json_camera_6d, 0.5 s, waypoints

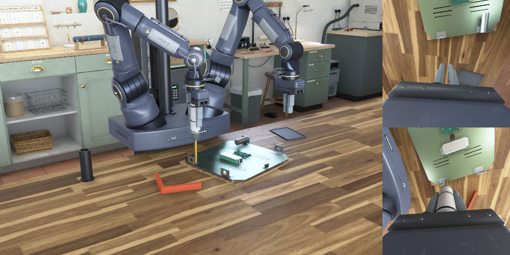R 15 -19 1482, 2 95 32, 53 26 -81, 35. L 373 -69 1628, 2 95 30, -52 -25 81, 9. Base. Camera 614, -2 -95 -31
{"right": {"position": [0.015, -0.019, 1.482], "rotation": [0.848, -0.184, 0.497, 0.530, 0.259, -0.808], "gripper": 0.035}, "left": {"position": [0.373, -0.069, 1.628], "rotation": [-0.852, 0.174, -0.495, -0.524, -0.250, 0.814], "gripper": 0.009}, "base": [0.000, 0.000, 0.000]}

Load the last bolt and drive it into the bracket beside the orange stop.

{"right": {"position": [0.015, -0.016, 1.484], "rotation": [0.849, -0.183, 0.495, 0.528, 0.257, -0.810], "gripper": 0.000}, "left": {"position": [0.373, -0.069, 1.628], "rotation": [-0.852, 0.174, -0.495, -0.524, -0.250, 0.814], "gripper": 0.010}, "base": [0.000, 0.000, 0.000]}
